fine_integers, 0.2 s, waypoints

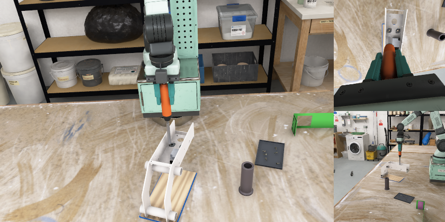R 403 11 1084, 0 0 -100, 7 100 0, 29. Camera 1247 88 1579, -84 -8 -54, -4 100 -8
40327,1106,108351,1118,31349,18,2909

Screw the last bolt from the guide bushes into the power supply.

39726,1133,108451,3710,31148,12,0
